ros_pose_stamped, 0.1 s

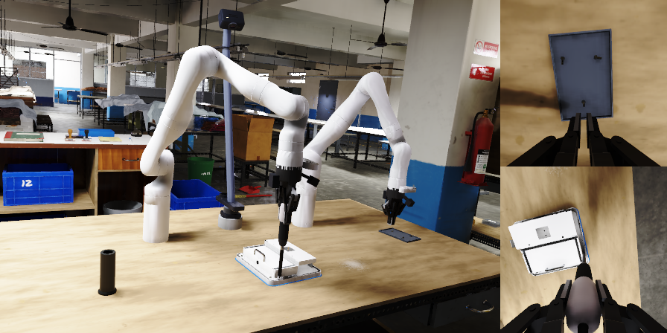R 513 -79 216, -1 1 -100, 98 -17 -1, 34. L 249 672 58, 0 0 -100, 1 -100 0, 8. Camera 1456 -725 551, -86 47 -18, 47 88 8
right_pose: {position: {x: 0.5128, y: -0.0793, z: 0.2165}, orientation: {x: -0.766, y: -0.643, z: -0.003, w: 0.007}}
right_gripper: {position: 0.0342}
left_pose: {position: {x: 0.2487, y: 0.6719, z: 0.0579}, orientation: {x: 1.000, y: 0.006, z: 0.000, w: 0.001}}
left_gripper: {position: 0.0080}

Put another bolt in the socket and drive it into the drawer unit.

right_pose: {position: {x: 0.5118, y: -0.0794, z: 0.2145}, orientation: {x: -0.766, y: -0.642, z: -0.002, w: 0.008}}
right_gripper: {position: 0.0000}
left_pose: {position: {x: 0.2487, y: 0.6719, z: 0.0580}, orientation: {x: 1.000, y: 0.006, z: 0.000, w: 0.000}}
left_gripper: {position: 0.0090}
